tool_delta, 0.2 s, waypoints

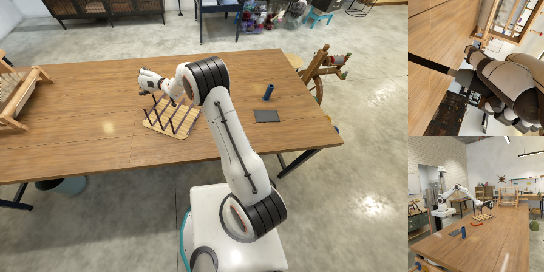R -321 630 812, -19 32 93, -98 -6 -18, 0, tips 92 136 113, 31 50 90, 8 53 78, -17 56 71, -41 64 74. Base. Camera 789, 0 85 53, 100 0 0

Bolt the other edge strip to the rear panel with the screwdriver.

R504499503500500500500t500501500i500501498m500502500r500501499l500500500 B500500500
